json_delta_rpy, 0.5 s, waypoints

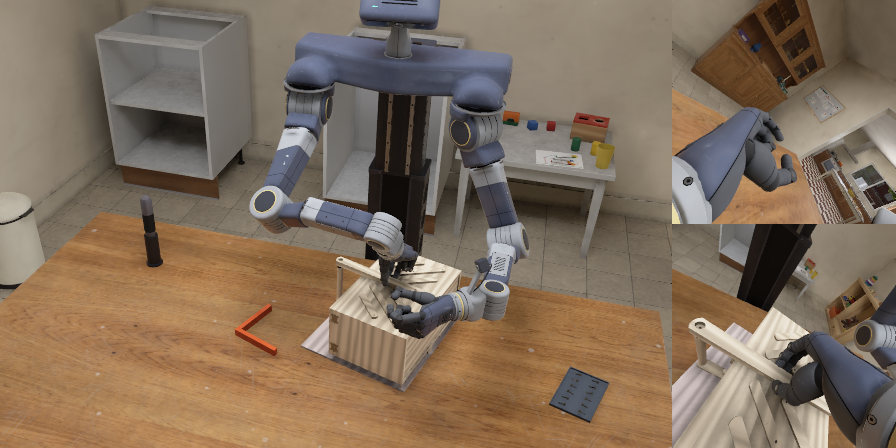R 300 67 183, -2 -7 -100, -96 26 0, 17, tips 16 29 124, 24 62 125, 6 62 125, -10 42 56, -22 42 51. L 564 113 319, 0 -100 9, -100 0 0, 12, tips 17 -28 107, 17 -66 107, 7 -43 74, -10 -40 66, -21 -39 60. Base. Camera 1700 318 1230, -81 -23 -53, -28 96 2

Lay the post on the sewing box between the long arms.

{"right": {"position": {"x": -0.7, "y": -0.3, "z": -3.5}, "rotation": {"roll": 0.5, "pitch": 0.0, "yaw": 0.0}, "grip": 0.03, "thumb": {"thumb_x": 2.3, "thumb_y": 19.9, "thumb_z": -6.9}, "index": {"index_x": -1.5, "index_y": -9.7, "index_z": -3.2}, "middle": {"middle_x": -0.6, "middle_y": -10.0, "middle_z": -4.0}, "ring": {"ring_x": -0.1, "ring_y": -0.3, "ring_z": 0.2}, "little": {"little_x": 0.3, "little_y": 0.0, "little_z": -0.1}}, "left": {"position": {"x": 0.1, "y": 0.0, "z": 0.2}, "grip": 0.12, "thumb": {"thumb_x": 0.0, "thumb_y": 0.6, "thumb_z": -0.1}, "index": {"index_x": 0.0, "index_y": 0.2, "index_z": 0.0}, "middle": {"middle_x": 0.0, "middle_y": -0.2, "middle_z": -0.3}, "ring": {"ring_x": -0.1, "ring_y": -0.7, "ring_z": -0.1}, "little": {"little_x": -0.2, "little_y": 0.3, "little_z": 0.1}}}
